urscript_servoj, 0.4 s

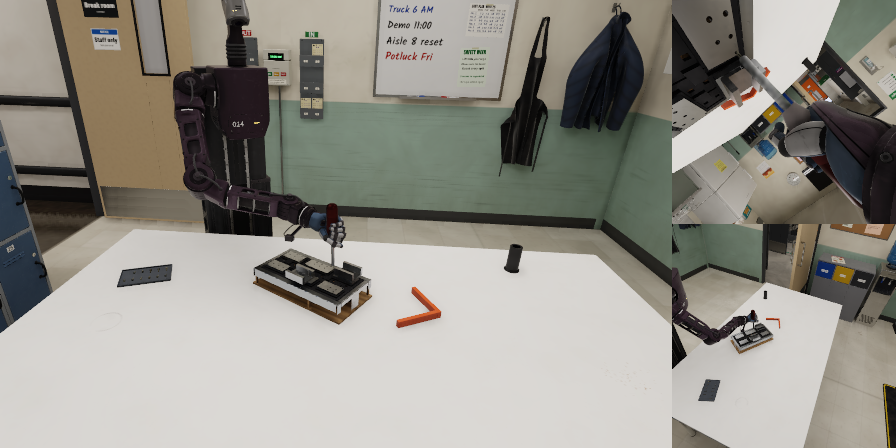R joints 40 10 -76 74 -41 -27 -10, 588 110 177, 100 -4 -8, 2 97 -24, 0, tips 31 52 87, 16 28 63, 5 28 64, -7 22 61, -18 23 61. Torso joints 775. Base. Camera 1461 -366 671, -81 43 -41, 46 89 2
servoj([0.7025, 0.1721, -1.3183, 1.2938, -0.7196, -0.4777, -0.1714])
rq_move(255)
set_thumb([0.031, 0.052, 0.087])
set_index([0.016, 0.028, 0.063])
set_middle([0.005, 0.028, 0.064])
set_ring([-0.007, 0.022, 0.061])
set_little([-0.018, 0.023, 0.061])
set_torso([0.775])
set_base([0.000, 0.000, 0.0000])

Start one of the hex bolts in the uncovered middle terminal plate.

servoj([0.6985, 0.1654, -1.3160, 1.2847, -0.7249, -0.4739, -0.1677])
set_thumb([0.029, 0.062, 0.081])
set_index([0.018, 0.039, 0.046])
set_middle([0.006, 0.035, 0.041])
set_ring([-0.008, 0.034, 0.041])
set_little([-0.019, 0.035, 0.037])
set_base([0.000, 0.000, 0.0001])
